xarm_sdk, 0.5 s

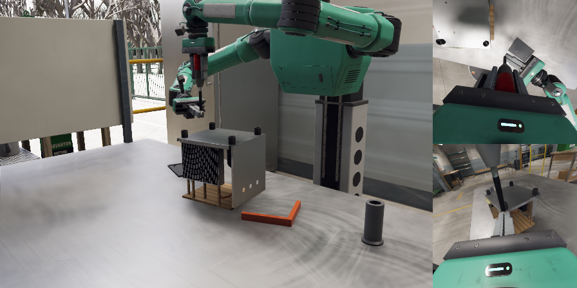R 511 -162 224, 26 95 -19, 96 -26 0, 2. L 514 -153 354, 0 1 -100, 8 -100 -1, 34. Camera 1343 864 438, -64 -73 -24, -75 67 -3
right.set_servo_cartesian([510.9, -162.2, 223.6, 179.9, -79.1, 74.7])
right.set_gripper_position(12)
left.set_servo_cartesian([514.4, -152.7, 354.3, -179.6, 0.1, 4.5])
left.set_gripper_position(264)

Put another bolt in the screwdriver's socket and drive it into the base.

right.set_servo_cartesian([510.3, -161.5, 224.7, 179.9, -79.3, 74.9])
right.set_gripper_position(0)
left.set_servo_cartesian([513.7, -150.8, 353.1, -179.9, 0.0, -17.4])
left.set_gripper_position(185)
